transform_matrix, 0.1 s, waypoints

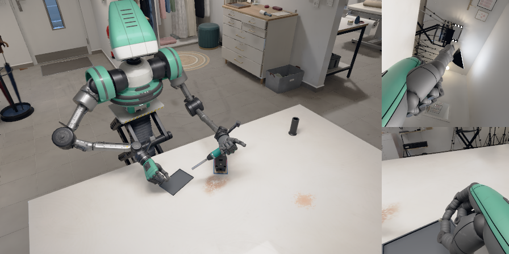R 519 -127 809, 52 53 -67, 82 -53 22, 0, tips 18 40 106, 19 53 108, 6 44 68, -10 42 60, -21 41 54. L 659 102 1004, 32 -62 71, -89 4 45, 0, tips 66 -94 80, 22 -36 64, 5 -35 67, -11 -28 58, -27 -36 69. Base. Camera 1316 -553 1738, -67 47 -58, 60 80 -4
right matrix: 0.233 0.820 0.523 0.519 0.664 -0.527 0.530 -0.127 0.710 0.223 -0.668 0.809; gripper: 0.000; thumb: 0.018 0.040 0.106; index: 0.019 0.053 0.108; middle: 0.006 0.044 0.068; ring: -0.010 0.042 0.060; little: -0.021 0.041 0.054
left matrix: 0.308 -0.894 0.325 0.659 0.782 0.044 -0.622 0.102 0.542 0.445 0.712 1.004; gripper: 0.000; thumb: 0.066 -0.094 0.080; index: 0.022 -0.036 0.064; middle: 0.005 -0.035 0.067; ring: -0.011 -0.028 0.058; little: -0.027 -0.036 0.069
base: 0.000 0.000 0.000

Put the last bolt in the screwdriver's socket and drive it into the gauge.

right matrix: 0.246 0.823 0.512 0.521 0.673 -0.526 0.520 -0.122 0.697 0.217 -0.683 0.811; thumb: 0.018 0.042 0.106; index: 0.019 0.052 0.107; middle: 0.006 0.044 0.067; ring: -0.010 0.041 0.059; little: -0.021 0.041 0.055
left matrix: 0.309 -0.886 0.346 0.660 0.784 0.032 -0.620 0.102 0.538 0.463 0.705 1.005; thumb: 0.064 -0.096 0.080; index: 0.022 -0.038 0.062; middle: 0.006 -0.037 0.063; ring: -0.011 -0.031 0.055; little: -0.027 -0.037 0.068
